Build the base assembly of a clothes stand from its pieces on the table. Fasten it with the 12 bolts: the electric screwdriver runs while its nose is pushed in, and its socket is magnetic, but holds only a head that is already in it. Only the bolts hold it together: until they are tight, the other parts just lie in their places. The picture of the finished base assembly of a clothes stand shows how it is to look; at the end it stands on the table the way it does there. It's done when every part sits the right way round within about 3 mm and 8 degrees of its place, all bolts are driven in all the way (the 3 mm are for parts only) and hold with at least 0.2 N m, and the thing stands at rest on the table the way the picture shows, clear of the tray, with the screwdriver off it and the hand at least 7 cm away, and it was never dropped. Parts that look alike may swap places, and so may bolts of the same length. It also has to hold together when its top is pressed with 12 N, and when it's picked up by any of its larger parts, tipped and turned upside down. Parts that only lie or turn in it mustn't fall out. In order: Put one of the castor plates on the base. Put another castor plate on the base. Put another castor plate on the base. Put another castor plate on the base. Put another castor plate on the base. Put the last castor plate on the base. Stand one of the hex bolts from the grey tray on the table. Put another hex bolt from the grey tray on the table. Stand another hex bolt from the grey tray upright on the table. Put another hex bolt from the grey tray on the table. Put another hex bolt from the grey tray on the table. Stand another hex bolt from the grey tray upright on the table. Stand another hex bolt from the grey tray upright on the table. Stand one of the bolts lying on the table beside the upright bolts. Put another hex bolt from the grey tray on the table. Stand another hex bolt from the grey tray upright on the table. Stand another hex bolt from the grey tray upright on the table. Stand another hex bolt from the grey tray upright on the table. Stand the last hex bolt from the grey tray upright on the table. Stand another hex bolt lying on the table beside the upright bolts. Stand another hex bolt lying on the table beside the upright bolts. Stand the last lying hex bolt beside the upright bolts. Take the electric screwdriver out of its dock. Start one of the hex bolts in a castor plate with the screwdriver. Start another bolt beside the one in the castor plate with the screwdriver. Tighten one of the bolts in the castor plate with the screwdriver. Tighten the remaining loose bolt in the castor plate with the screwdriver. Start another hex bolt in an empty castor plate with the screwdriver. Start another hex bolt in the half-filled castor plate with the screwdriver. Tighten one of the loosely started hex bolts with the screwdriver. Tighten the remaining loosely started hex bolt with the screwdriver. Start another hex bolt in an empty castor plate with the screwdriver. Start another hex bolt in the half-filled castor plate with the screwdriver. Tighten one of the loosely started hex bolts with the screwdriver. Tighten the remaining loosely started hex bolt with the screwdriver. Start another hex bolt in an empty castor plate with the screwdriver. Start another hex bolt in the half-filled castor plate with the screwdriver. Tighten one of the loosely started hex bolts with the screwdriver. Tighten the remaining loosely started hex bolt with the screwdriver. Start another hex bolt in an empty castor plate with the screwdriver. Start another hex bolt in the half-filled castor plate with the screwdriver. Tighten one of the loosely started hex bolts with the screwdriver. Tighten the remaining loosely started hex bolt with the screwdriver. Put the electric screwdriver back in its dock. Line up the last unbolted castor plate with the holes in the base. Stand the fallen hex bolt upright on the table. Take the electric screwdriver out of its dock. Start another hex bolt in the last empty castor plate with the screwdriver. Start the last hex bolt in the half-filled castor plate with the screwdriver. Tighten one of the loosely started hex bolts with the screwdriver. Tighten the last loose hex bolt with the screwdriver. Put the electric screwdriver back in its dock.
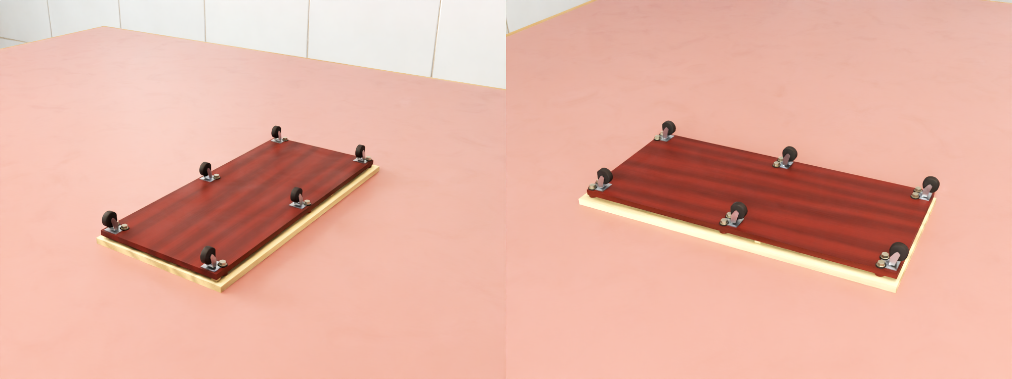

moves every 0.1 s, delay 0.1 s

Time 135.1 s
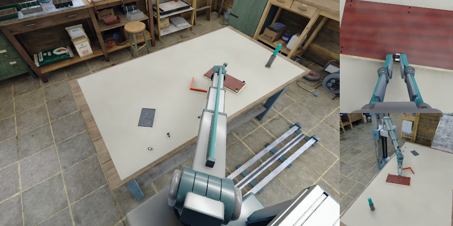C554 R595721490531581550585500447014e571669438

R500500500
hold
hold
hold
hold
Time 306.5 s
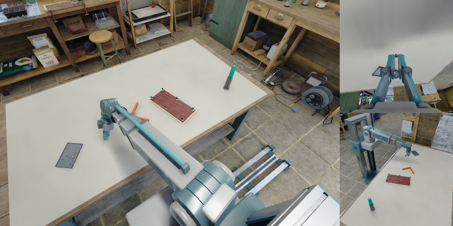C552 R412706367473594478548493413006e444648361

R566511514514506476500
R556518511512505480500
R544525509510504483500
R529529506507503488500
R516528504505502492500
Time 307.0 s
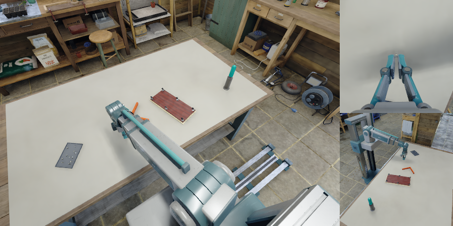C552 R437711372502600497539497408006e452649355

R507521502
hold
hold
hold
hold
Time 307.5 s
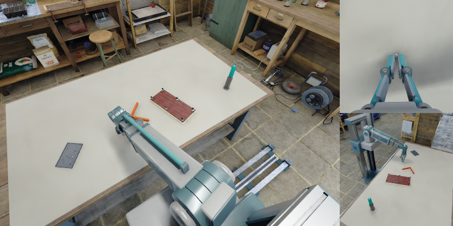C552 R441719373509600502537498407006e452655354

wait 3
R500501500
R500502500
hold
R500502500
R500502500
R500502500
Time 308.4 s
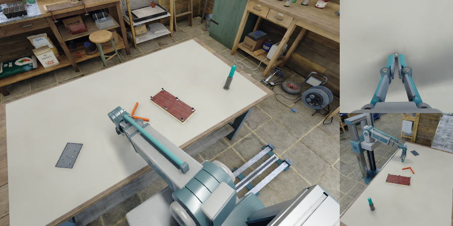C552 R441719373509600501537498407006e452655354

R500502500
R500502500
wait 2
R500501500
R500502500
hold
R500500500
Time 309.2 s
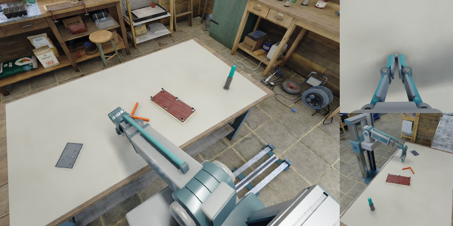C552 R441720373509600501537498407006e452656354

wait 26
R499499500
hold
R499499500500500500514
R500500500500500500509
hold
hold
hold
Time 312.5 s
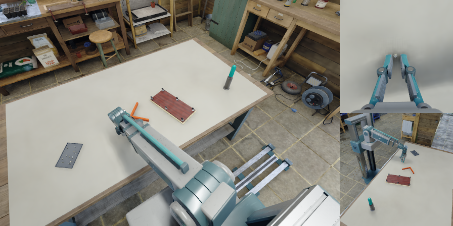C552 R440720373509600501537498407020e452656354

hold
hold
R500499500
R500498501
R500495501
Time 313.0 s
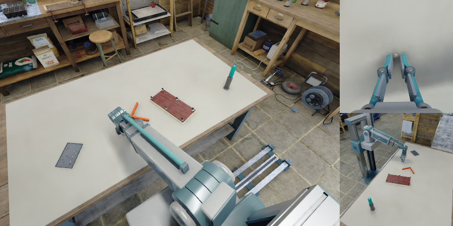C552 R440720373509600501537498407015e452656354

R500492500
R499487501500498500500
R498484503501495499500
R494485509503489498500
R490489517506483497500
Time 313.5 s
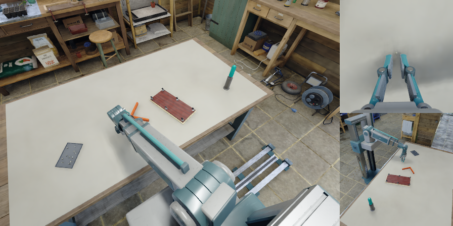C552 R440716373509600502539498408015e452653354

R484494523508476495500
R479498528510469493505
R474500528511464491500
R471500527512460490500
R469499524512459489500
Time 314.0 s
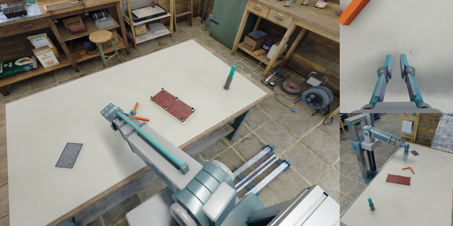C552 R434714382513598515566503425017e444652356

R467499520512458487500
R466500516511458486497
R466500513511458485500
R467500510511458484500
R468500508511459483500
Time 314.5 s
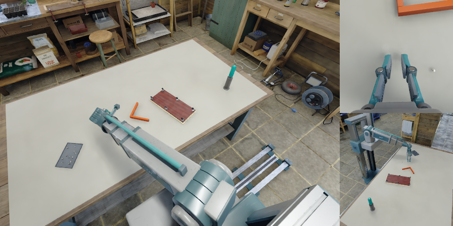C552 R422714390514592538596496473019e432655353

R468499506512459482500
R468499504512460481500
R468498501512460480500
R468498498512461479500
R468498496512461478500
